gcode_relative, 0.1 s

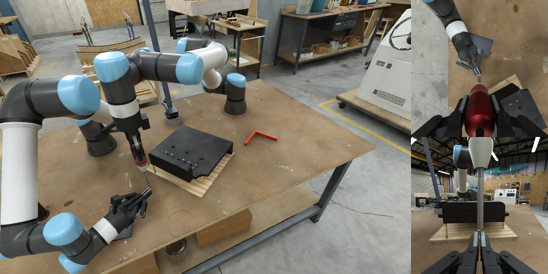R 550 -261 91, -50 87 0, 87 50 0, 2. L 540 -238 290, -1 -3 -100, -100 -7 2, 37. Camera 1076 -218 724, -72 29 -63, 41 91 -5

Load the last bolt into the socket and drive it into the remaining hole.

T1 G91 G1 X1.4 Y1.6 Z0.6 A0.0 B0.0 C0.0 S2.8
T2 G91 G1 X0.0 Y-0.1 Z0.0 A0.0 B0.1 C2.5 S27.1
